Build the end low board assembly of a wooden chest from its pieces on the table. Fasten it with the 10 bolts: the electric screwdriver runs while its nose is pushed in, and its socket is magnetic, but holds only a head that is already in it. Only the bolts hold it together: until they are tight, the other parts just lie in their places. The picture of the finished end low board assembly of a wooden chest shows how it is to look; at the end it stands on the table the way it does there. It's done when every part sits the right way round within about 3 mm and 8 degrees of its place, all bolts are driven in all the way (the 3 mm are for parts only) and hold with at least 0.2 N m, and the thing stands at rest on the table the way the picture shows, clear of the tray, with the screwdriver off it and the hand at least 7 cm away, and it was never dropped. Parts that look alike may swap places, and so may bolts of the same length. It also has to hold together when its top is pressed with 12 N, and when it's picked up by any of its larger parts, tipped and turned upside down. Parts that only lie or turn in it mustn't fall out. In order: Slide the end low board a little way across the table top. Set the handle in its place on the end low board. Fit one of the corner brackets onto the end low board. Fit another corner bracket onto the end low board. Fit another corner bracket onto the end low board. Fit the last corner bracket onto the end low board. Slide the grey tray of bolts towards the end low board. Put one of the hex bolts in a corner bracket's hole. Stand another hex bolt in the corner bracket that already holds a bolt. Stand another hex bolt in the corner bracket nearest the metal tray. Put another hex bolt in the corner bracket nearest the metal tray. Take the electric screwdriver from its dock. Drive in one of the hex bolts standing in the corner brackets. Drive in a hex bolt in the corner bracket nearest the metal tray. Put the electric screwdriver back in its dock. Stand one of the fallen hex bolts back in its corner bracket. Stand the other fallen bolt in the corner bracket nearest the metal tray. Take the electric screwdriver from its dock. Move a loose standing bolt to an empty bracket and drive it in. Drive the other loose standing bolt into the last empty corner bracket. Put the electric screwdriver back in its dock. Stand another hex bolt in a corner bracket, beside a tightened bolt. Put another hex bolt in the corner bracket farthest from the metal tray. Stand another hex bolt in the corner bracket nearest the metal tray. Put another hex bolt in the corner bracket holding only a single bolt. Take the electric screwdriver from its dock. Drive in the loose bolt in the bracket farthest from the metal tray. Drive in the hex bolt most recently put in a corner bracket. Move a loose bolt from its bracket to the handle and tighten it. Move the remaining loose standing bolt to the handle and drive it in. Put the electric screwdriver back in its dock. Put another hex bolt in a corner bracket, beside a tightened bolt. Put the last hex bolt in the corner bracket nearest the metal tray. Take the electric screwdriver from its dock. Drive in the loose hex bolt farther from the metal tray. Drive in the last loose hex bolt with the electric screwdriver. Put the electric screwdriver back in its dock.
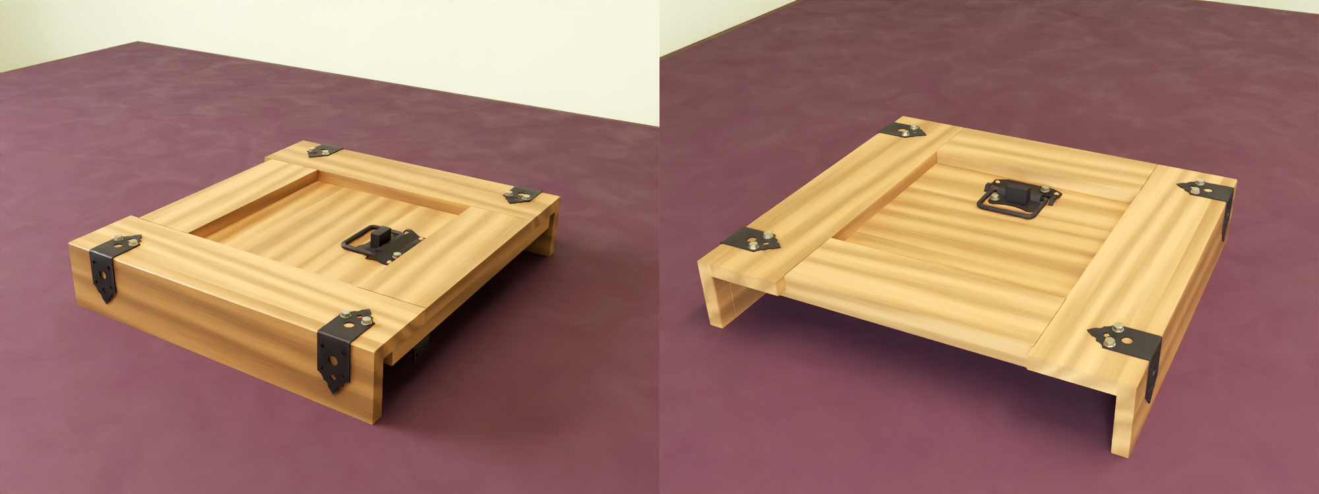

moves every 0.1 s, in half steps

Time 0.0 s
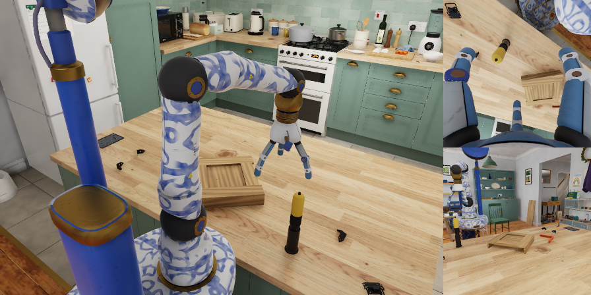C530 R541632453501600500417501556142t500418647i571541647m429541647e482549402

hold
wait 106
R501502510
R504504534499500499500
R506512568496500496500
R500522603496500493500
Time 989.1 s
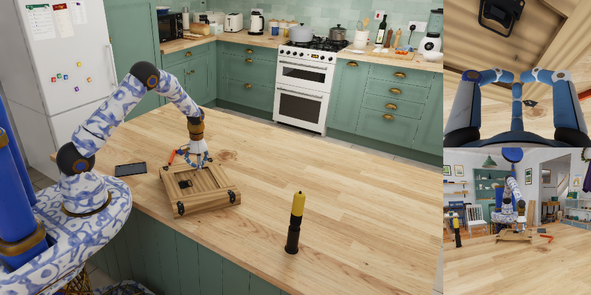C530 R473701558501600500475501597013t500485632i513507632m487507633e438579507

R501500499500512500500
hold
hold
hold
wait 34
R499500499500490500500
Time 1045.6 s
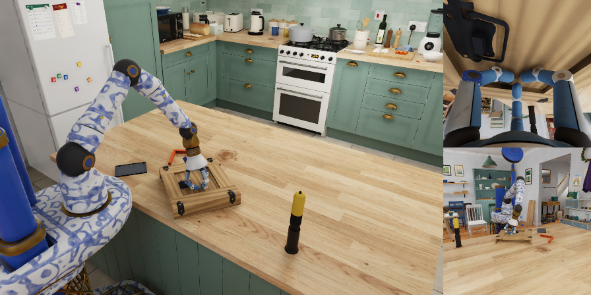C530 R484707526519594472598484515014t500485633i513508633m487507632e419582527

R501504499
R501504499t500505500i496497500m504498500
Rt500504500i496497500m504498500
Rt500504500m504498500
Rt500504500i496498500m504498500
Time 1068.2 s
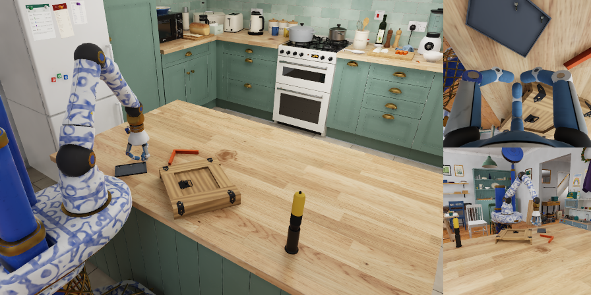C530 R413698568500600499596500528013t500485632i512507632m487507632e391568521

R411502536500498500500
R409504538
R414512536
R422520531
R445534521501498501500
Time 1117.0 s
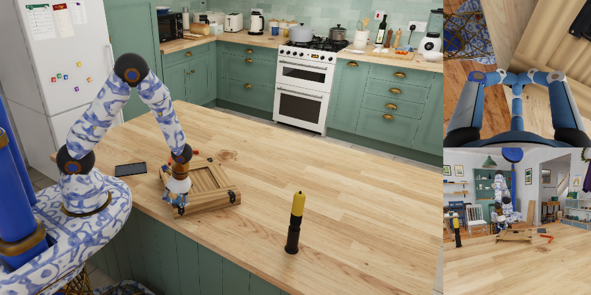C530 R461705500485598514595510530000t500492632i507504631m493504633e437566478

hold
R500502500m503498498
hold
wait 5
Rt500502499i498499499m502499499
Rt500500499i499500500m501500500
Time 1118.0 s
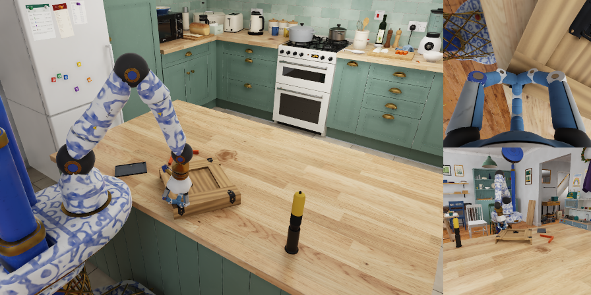C530 R461705500485598514595510530000t500492632i507503632m494504633e437566478

Rt500499500i501500500m499501500
Rt500498500i502501500m498501500
Rt500497500i503502500m497501500
R499500501t500497500i503502500m497502500
Rt500496500i503502500m495503500
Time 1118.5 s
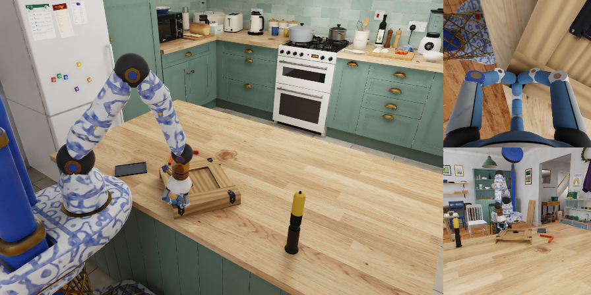C530 R461706500485598514595510530004t500489632i509505632m492504633e437566478

Rm495503500
hold
hold
Rm498501501
hold
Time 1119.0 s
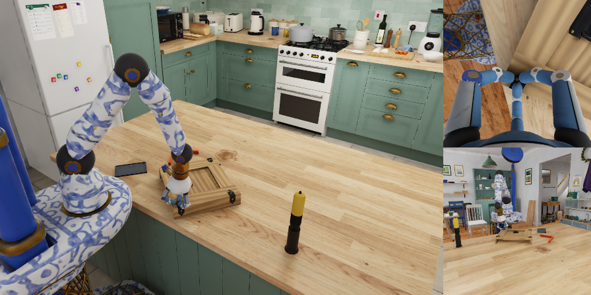C530 R461706500485598514595510530012t500486632i511506632m487507632e437566478

R500496500
R500490500
R501486499499500499500
R503484497497500497500i501501501m501500500
R507484493492500491500t500500501
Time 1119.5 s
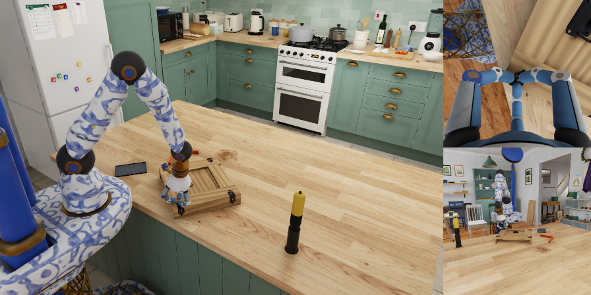C530 R461703499486598513595509530013t500486632i512506632m486508633e434564478

R513486488484500485500
R516488485482500484500
R515490486485500484500
R512492489489500488500
hold
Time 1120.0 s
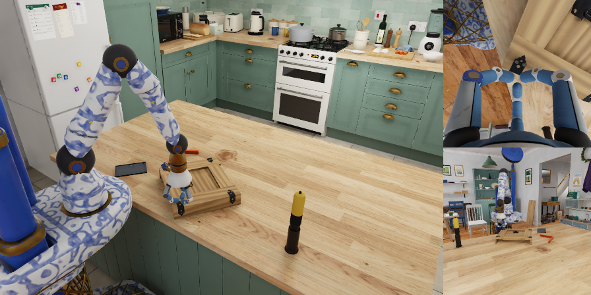C530 R465700495499600501596501529013t500486633i512507632m487508633e427561485

hold
R500500500499500499500
hold
hold
hold
hold
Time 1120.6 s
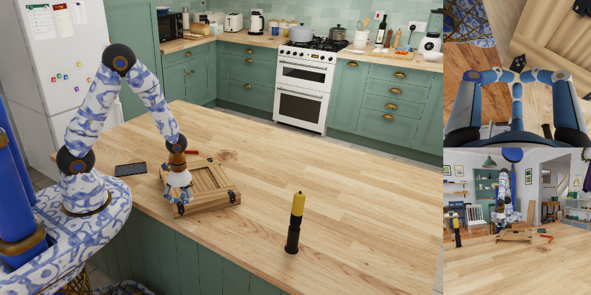C530 R465700495500600500596500529013t500486633i512507632m487508633e427561486

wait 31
R499498499
R499490499
R499482499
R500478500
R503480500
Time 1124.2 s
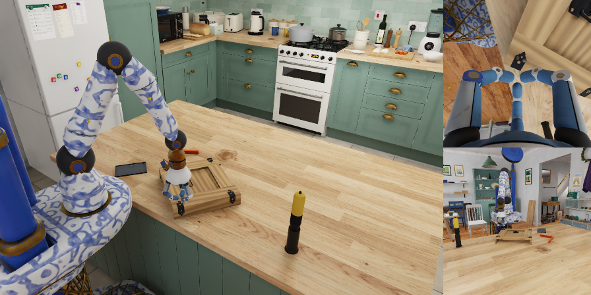C530 R465696495500600500596500529013t500486633i512507632m487508633e424559485

R503486500
hold
hold
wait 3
Rt500495504i504503504m496502504
Rt500479512i519511513m482510513
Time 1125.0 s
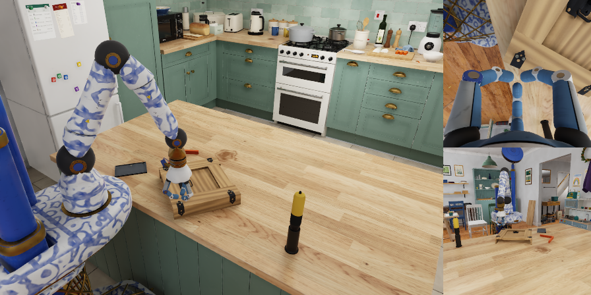C530 R466695495500600500596500529014t500485633i513507633m487508634e423558484

Rt500454517i540523517m460523517
Rt500443510i551529510m449529510
Rt500454502
Rt500474496i524514496m476514496
hold
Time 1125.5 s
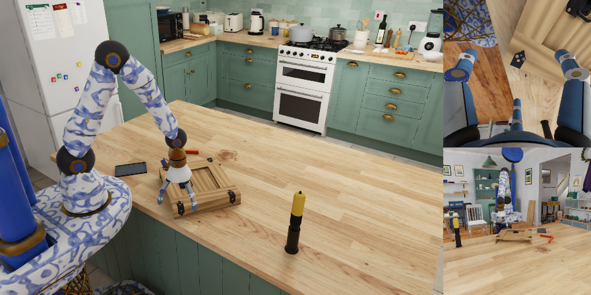C530 R466695495500600500596500529142t500420647i568539647m432539648e423558484

hold
Rt500499500
Ri501501500
B500499500
B500492500
B500480500
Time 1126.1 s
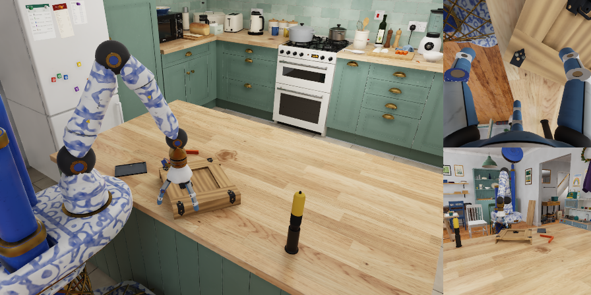C530 R467695494500600500596500529142t500418647i571541646m429541647e424558483

B500468500
B500459500
B500454501
B500454501
B500456500
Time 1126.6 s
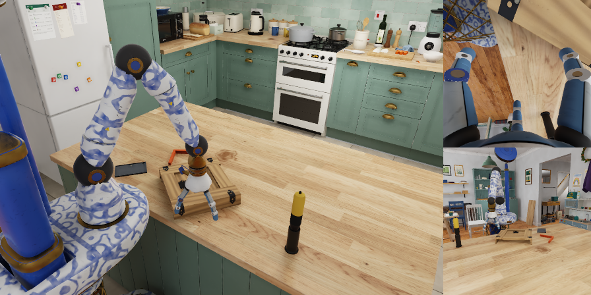C530 R486695481500600500596500529142t500418647i571541646m429541647e441558471

B500462500
B500471500
B500484500
hold
hold
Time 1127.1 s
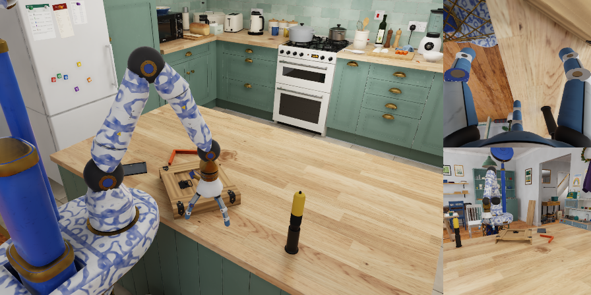C530 R494695475500600500596500529142t500418647i571541646m429541647e451558464

hold
hold
hold
hold
hold
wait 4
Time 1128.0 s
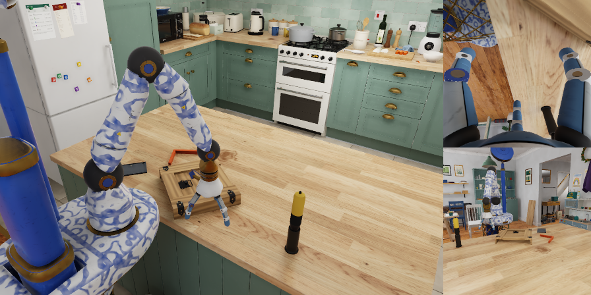C530 R494695475500600500596500529142t500418647i571541646m429541647e451558464

R501496499t500503500i498498500m502499500
R509476498t500507502i491494503m509495503
R520452495t500516504i478487506m521488506
R529430493t500528504i464479504m536479504
R534416490t500529502i462478500m538478500
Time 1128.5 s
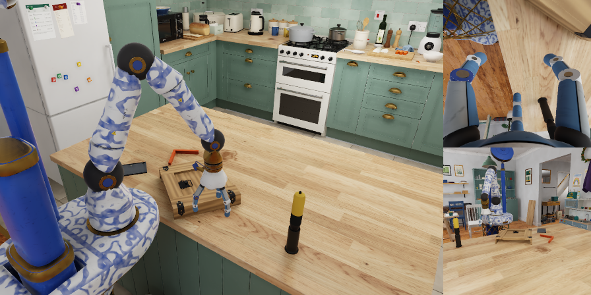C530 R498683474500600500596500529093t500440651i545525652m455526652e445555461

R537410490t500526499i466481495m534480495
R537408490t500520495i474486488m526485488
R536406489t500492496i519511497m481511497
R537406487t500493497i521512500m479512500
R543408488t500486499i526515502m474515502
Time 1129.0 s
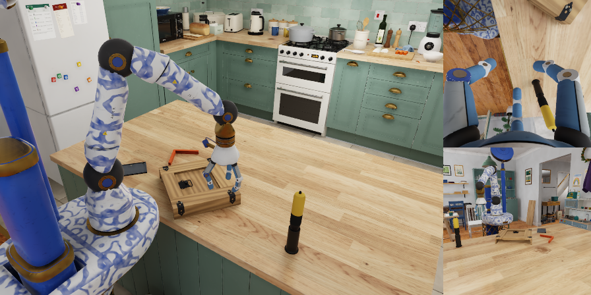C530 R507661471500600500596500529069t500452647i534520647m466520647e436552455

R550416486t500506499i503501499m498501499
R566436480t500501500i502501500m498501500
R582458473t500497500i504502500m495502500
R592482472t500488500i510506500m489506500
R594498473
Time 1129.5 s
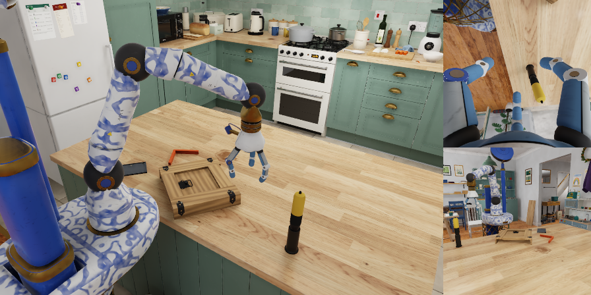C530 R528646464499600500596501529092t500445647i547527647m453527647e445555456

R597504473
R600504470
R597504470
R595506470
R593506471
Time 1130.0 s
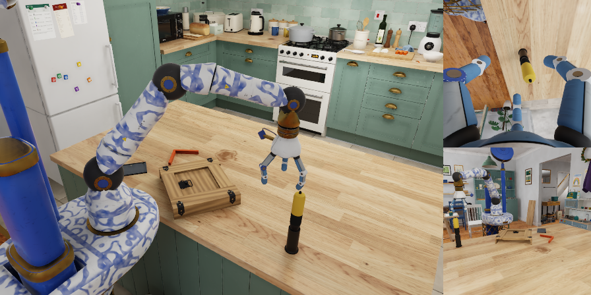C530 R553646457499600500596501529100t500442647i550529647m450529647e468568457

R586506472
R569506477
R550506484
R527504491
hold
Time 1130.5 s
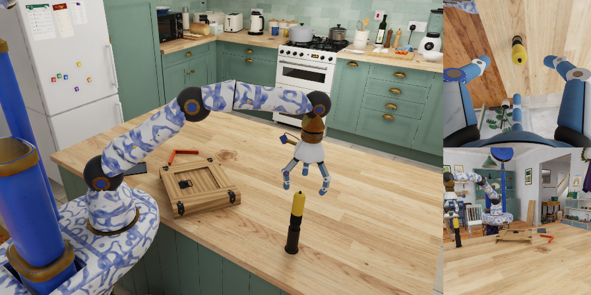C530 R567647452499600500596501529100t500442647i550529647m450529647e482582454

hold
hold
hold
hold
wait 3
R503510506
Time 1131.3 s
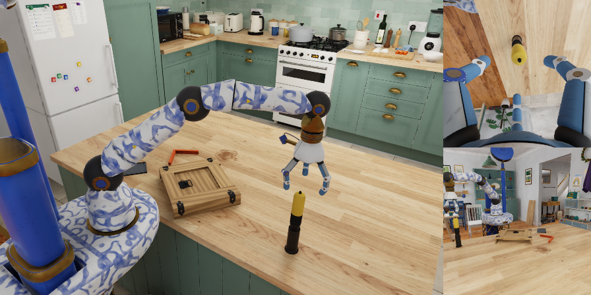C530 R567647452500600500596500529100t500442647i550529647m450529647e482582454

R502530514
R501546518
R501554516
R501558507
R499560501
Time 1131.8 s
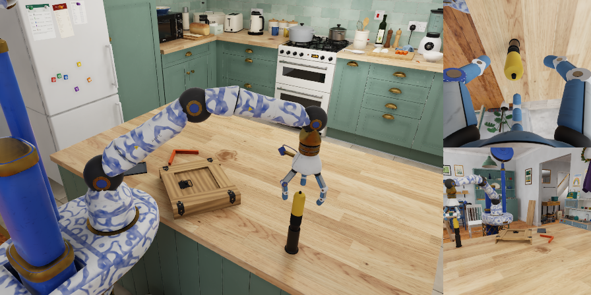C530 R567661455499600500596501529100t500442647i550529647m450529647e483584456

R497558500
R497556500
R500550500
R501540499
R500530497
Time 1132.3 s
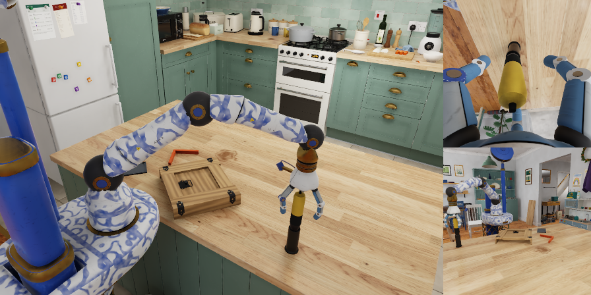C530 R567674455500600500596501529100t500442647i550529647m450529647e485587457

R501528499
R500520500
hold
R500500500
hold
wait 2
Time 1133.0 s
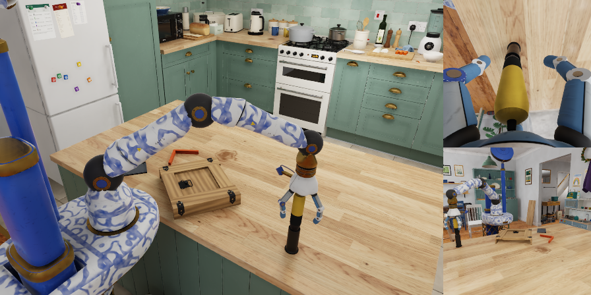C530 R567678455500600500596500529100t500442647i550529647m450529647e486588457

R500502500
R500506500
R500508500
R499508501
R499508501
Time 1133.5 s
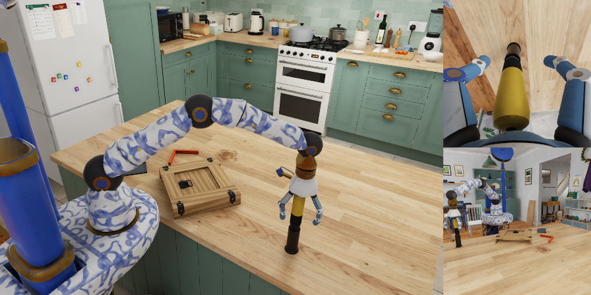C530 R567679455500600500596500529100t500442647i550529647m450529647e486589457

R500508500
R500510500
R500510500
R500510500
R500498500
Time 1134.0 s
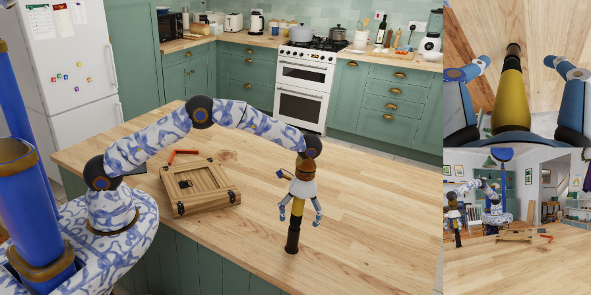C530 R567681455500600500596500529100t500442647i550529647m450529647e487589457

hold
hold
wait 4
Rt500507500i495497500m504498500
hold
hold
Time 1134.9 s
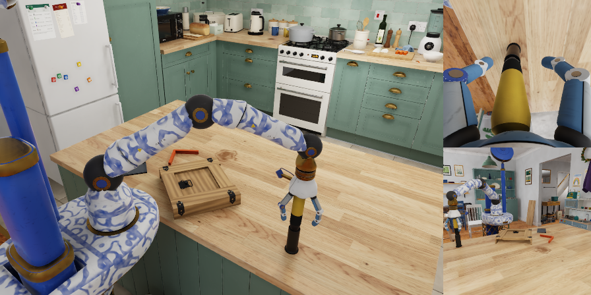C530 R567681455500600500596500529091t500448647i546527646m452527647e486589457

Rt500501500i495498500m504498500
Ri495498500m504498500
Ri496498500m504498500
Rt500504500i496497500m504498500
Ri496497500m504498500
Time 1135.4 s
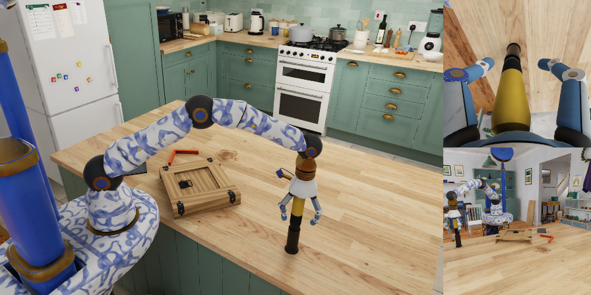C530 R567681455500600500596500529082t500450647i541524647m457525647e486589457

Rt500505500i496497500m504498500
Rt500505500i496498500m504497500
Rt500505500i496498500m504497500
Rt500505500i496498500m504497500
Rt500505500i496497500m505498500
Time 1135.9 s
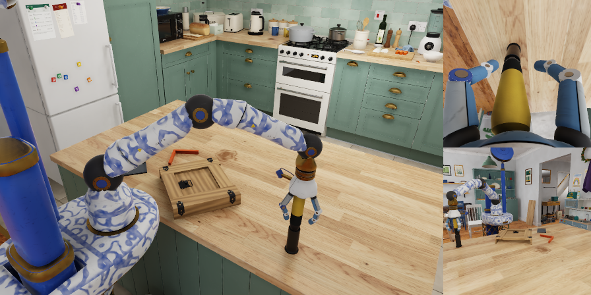C530 R567681455500600500596500529068t500457647i535520647m463521647e486589457

Rt500505500i496497500m505498500
Rt500505500i496497500m505497500
Rt500505500i496498500m505497500
Rt500505500i495498500m505497500
Rt500505500i495498500m505497500
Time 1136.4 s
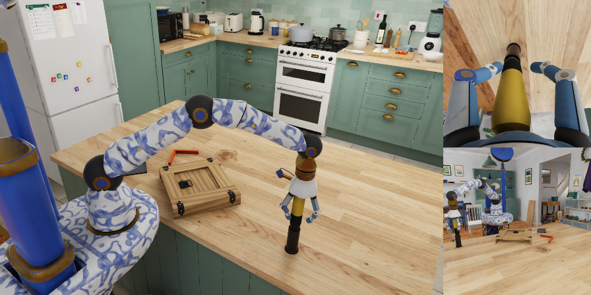C530 R567681455500600500596500529053t500464647i529517647m470517647e486589457

Rt500505500i496498500m505497500
Rt500500499i496497500m505497500
Rt500499500i496497500m505497500
Ri496497500m505497500
Ri496498500m505497500
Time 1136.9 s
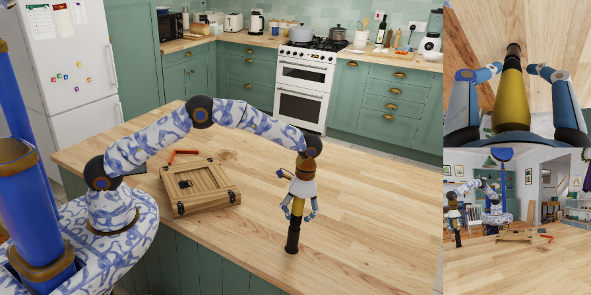C530 R567681455500600500596500529044t500464647i523513647m477513647e487589457

Ri496498500m505497500
Ri496498500m505497500
Ri496498500m505497500
Ri496498500m505497500
Ri496498500m505497500
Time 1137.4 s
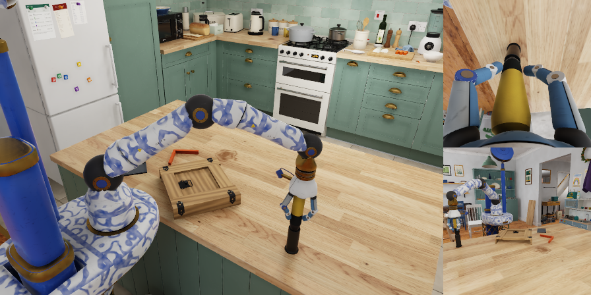C530 R567681455500600500596500529036t500464647i518511647m483510647e487589457

Ri496497500m501499499
Ri496497500
Rt500502499i499499499m503498498
Rt500514496i486492492m518490491
Rt500526490i473484480m531482479
Rt500534483i464479468m539477466
Rt500533484i465479469m537477467
Ri466479470m536477468
R500492500
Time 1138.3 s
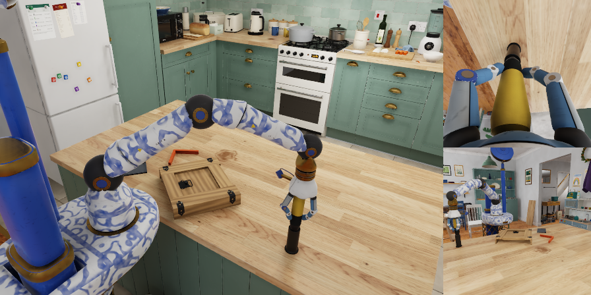C530 R567681455500600499596500529027t500467646i513509645m487509646e486589457

R500474500m535477468
R500452500
R500432500
R500426500
R500426500m535476469
